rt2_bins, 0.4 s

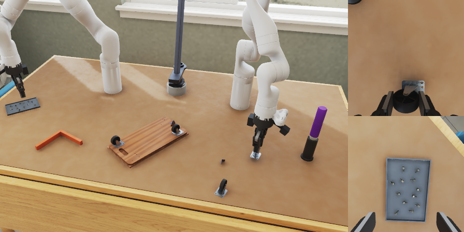R 306 -686 86, 0 0 -100, -71 -71 0, 85. L 426 415 66, 0 0 -100, 96 -28 0, 38. Camera 1430 303 868, -80 -18 -57, -22 98 0

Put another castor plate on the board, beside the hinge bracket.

0 128 128 128 128 128 128 0 123 112 161 129 128 94 180
